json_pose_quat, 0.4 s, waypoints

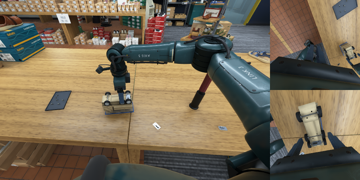R 518 -69 104, -1 0 -100, 99 -17 -1, 85. L 398 287 281, 0 0 -100, 58 -82 0, 12. Base. Head -16 42. Camera 110 -23 497, 71 -20 -67, -27 -96 0
{"right": {"position": [0.518, -0.069, 0.104], "rotation": [0.001, -0.764, -0.645, 0.005], "gripper": 0.085}, "left": {"position": [0.398, 0.287, 0.281], "rotation": [0.001, 0.953, 0.304, 0.000], "gripper": 0.012}, "base": [0.000, 0.000, 0.000], "head": [-0.276, 0.734]}

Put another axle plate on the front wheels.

{"right": {"position": [0.518, -0.068, 0.137], "rotation": [0.002, -0.764, -0.645, 0.005]}, "head": [-0.274, 0.733]}
